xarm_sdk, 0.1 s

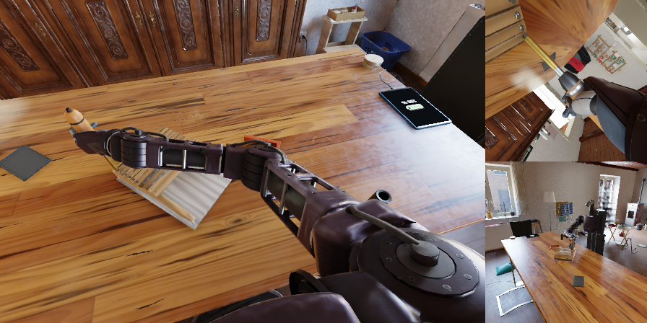R 635 154 192, 100 6 -7, -7 98 -19, 0, tips 16 59 95, 18 62 105, 4 35 103, -10 47 101, -23 58 92. Base. Head -24 53. Camera 120 -31 578, 55 -24 -80, -41 -91 0
arm.set_servo_cartesian([635.2, 154.0, 192.3, -111.5, 78.2, -107.8])
arm.set_gripper_position(0)
arm.move_thumb(16.0, 58.8, 94.8)
arm.move_index(17.8, 62.0, 104.7)
arm.move_middle(4.2, 35.1, 102.8)
arm.move_ring(-10.1, 46.6, 100.7)
arm.move_little(-22.8, 57.6, 92.0)
base.move(0.0, 0.0, 0.0)
head.move(-24.0, 53.1)

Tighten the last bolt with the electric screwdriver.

arm.set_servo_cartesian([635.0, 153.7, 193.4, -112.5, 78.2, -108.8])
arm.move_thumb(20.7, 83.2, 72.4)
arm.move_index(16.8, 46.1, 100.6)
arm.move_middle(4.3, 28.9, 99.4)
arm.move_ring(-10.1, 46.5, 100.6)
arm.move_little(-22.4, 57.4, 92.0)
